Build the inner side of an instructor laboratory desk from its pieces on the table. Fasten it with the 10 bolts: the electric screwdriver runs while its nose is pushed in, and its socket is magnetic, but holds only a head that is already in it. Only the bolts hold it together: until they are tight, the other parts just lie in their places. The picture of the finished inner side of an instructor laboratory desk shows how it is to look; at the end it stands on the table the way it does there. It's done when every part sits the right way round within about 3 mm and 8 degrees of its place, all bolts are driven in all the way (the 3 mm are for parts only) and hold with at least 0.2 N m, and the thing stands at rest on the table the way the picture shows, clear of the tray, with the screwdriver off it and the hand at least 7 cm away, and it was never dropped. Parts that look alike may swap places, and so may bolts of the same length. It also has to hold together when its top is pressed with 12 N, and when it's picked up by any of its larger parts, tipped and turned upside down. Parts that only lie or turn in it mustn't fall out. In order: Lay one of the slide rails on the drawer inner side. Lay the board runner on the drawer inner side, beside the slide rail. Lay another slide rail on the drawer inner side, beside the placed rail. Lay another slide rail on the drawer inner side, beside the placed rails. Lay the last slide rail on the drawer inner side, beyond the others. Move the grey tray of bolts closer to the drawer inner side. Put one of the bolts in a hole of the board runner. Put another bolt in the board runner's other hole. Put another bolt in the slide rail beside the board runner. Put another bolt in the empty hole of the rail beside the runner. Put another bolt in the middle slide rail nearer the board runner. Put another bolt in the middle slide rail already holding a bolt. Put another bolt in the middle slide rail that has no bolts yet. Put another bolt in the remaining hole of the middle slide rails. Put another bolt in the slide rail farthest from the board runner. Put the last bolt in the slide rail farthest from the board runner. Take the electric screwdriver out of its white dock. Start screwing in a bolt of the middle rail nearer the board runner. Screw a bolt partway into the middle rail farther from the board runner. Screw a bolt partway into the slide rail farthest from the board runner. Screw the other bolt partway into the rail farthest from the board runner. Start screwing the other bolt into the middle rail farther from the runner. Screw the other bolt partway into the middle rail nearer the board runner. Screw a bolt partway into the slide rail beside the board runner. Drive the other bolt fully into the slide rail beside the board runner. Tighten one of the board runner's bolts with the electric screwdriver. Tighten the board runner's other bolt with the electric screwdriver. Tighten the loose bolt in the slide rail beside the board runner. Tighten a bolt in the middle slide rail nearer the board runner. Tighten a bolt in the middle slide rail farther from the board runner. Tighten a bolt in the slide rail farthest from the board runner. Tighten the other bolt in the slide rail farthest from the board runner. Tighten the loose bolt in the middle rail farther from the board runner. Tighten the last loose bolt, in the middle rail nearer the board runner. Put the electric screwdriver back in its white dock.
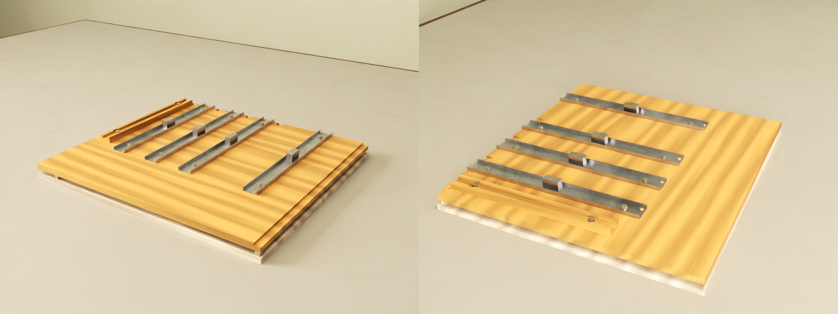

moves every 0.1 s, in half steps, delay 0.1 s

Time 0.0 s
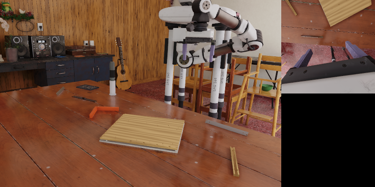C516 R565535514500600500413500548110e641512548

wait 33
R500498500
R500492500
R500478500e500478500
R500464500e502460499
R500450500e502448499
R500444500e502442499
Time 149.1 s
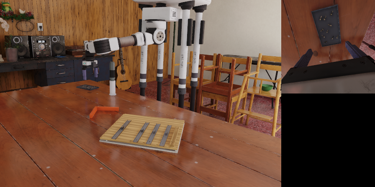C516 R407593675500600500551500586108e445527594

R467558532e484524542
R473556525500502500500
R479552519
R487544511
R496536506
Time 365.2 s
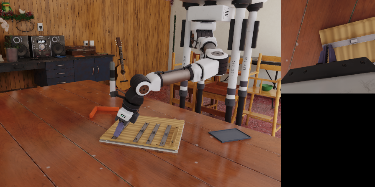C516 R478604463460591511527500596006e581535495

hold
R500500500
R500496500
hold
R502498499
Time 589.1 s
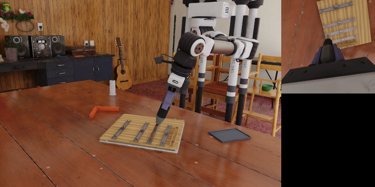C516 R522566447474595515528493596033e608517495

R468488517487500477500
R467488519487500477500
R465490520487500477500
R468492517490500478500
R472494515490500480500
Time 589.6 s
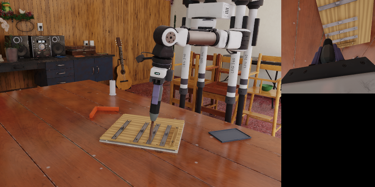C516 R513564452494600504527498596033e597509493

R476494511492500486500
R486496508495500491500
hold
hold
hold
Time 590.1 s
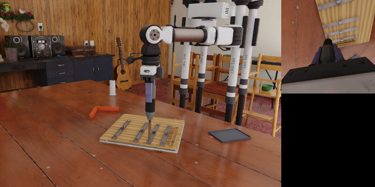C516 R510564454501600499527500596033e591507492

hold
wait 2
R500498500
R500500500
R500502500
hold
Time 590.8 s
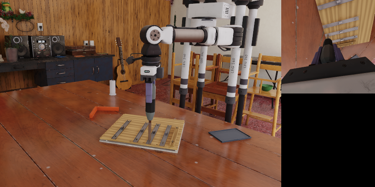C516 R510565454501600500527500596033e591507492

R500500500
hold
hold
R500498500e500492500
hold
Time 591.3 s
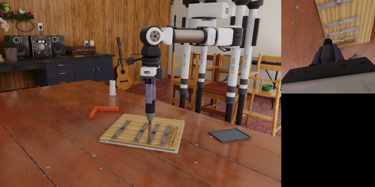C516 R510565454502600500527500596033e591507492

hold
hold
hold
hold
hold
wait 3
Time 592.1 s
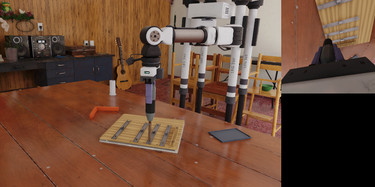C516 R510565454502600500527500596033e591506492

hold
hold
hold
hold
hold
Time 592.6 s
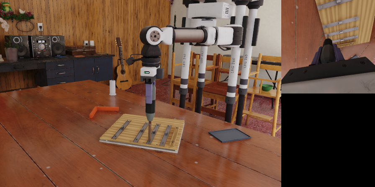C516 R510565454502600500527500596033e591506492

hold
hold
hold
hold
hold
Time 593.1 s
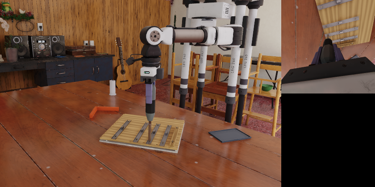C516 R510565454502600500527500596033e591506492

hold
hold
hold
hold
hold
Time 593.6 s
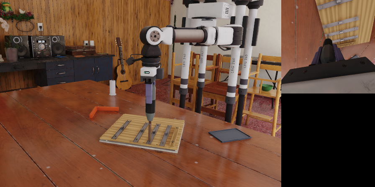C516 R510565454502600500527500596033e591506492

hold
hold
hold
hold
hold
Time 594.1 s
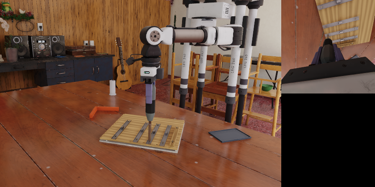C516 R510565454502600500527500596033e591506492

hold
hold
hold
hold
hold
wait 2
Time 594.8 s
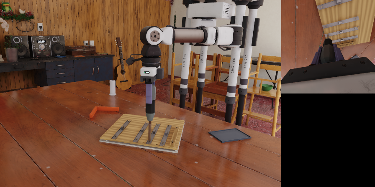C516 R510565454502600500527500596033e591506492

hold
hold
hold
R500500500
R501502502
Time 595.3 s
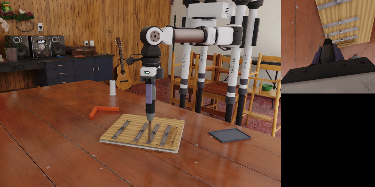C516 R510565454502600500527500596033e591506492

R500504500
R500508500
R500510500
R498510501
hold
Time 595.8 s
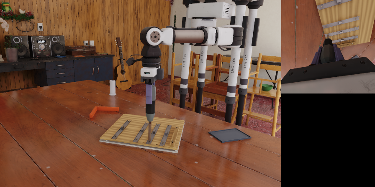C516 R510566454501600499527500596033e591507492

R500508500
hold
hold
hold
hold
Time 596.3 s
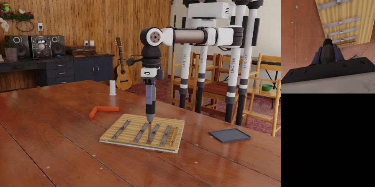C516 R510566454501600499527500596033e591507492

hold
hold
hold
hold
hold
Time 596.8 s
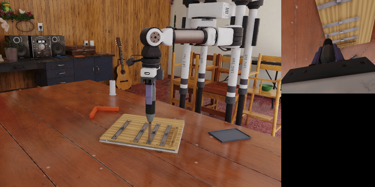C516 R510566454501600499527500596033e591507492

hold
hold
hold
hold
hold
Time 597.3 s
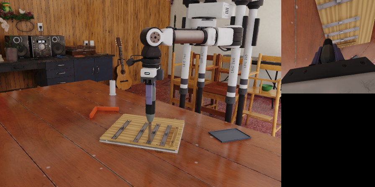C516 R510566454501600499527500596033e591507492

hold
hold
hold
hold
hold
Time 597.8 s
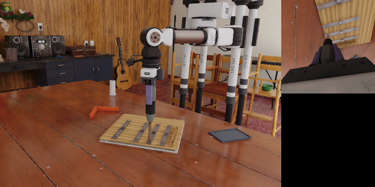C516 R510566454501600499527500596033e591507492

hold
hold
hold
R500502500
R498488501
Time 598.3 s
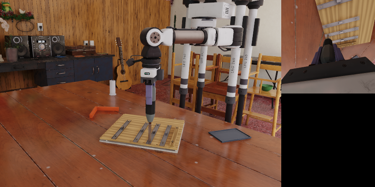C516 R510566454501600499527500596033e591507492

R498476501
R500466500
R502464499
R502476499
hold
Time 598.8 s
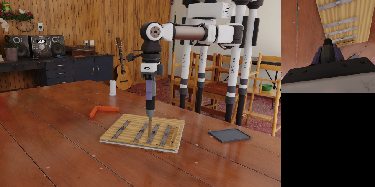C516 R510560454501600499527500596033e591504492

hold
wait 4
R510498498
R524498495
R535498491e527494503
R539500489
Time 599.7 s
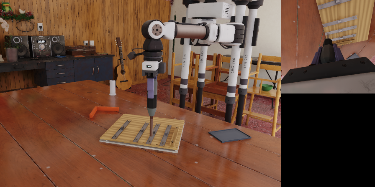C516 R513560453501600499527500596033e595504493

R537500490
R529500493
R518498497
R508498499
hold
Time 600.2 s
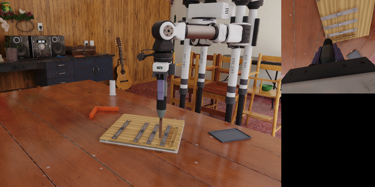C516 R521561451501600499527500596033e600504493

hold
hold
R500502500
hold
hold
hold
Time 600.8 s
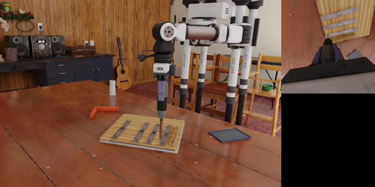C516 R521561451501600499527500596033e600505493

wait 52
R506500500
R515504499
R515506499
R506506500
R500504500
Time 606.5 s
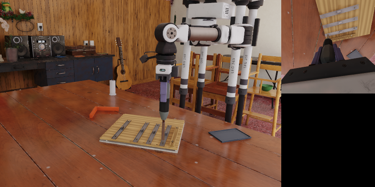C516 R523563450501600499527500596033e602506494

R500504500
R500502500
R500502500
R500502500
hold
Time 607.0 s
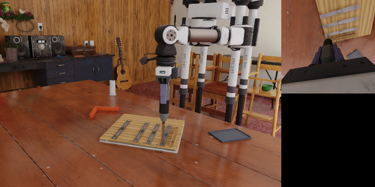C516 R523564450501600499527500596033e602506494

R500500500
R500502500
R501504502
R501508502
R500512500
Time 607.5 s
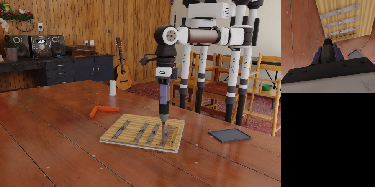C516 R523565450501600499527501596033e602507494

R500512500
R500512500
hold
hold
hold
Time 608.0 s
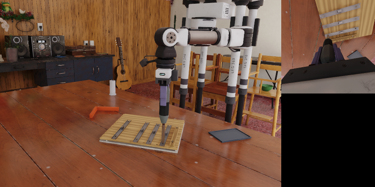C516 R523566450501600499527500596033e602508493

hold
hold
hold
hold
hold
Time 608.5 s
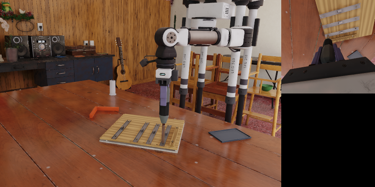C516 R523566450501600499527500596033e602508494

hold
hold
hold
hold
hold
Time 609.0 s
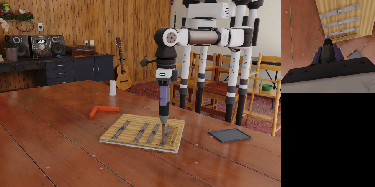C516 R523566450501600499527500596033e602508494

hold
hold
hold
hold
hold
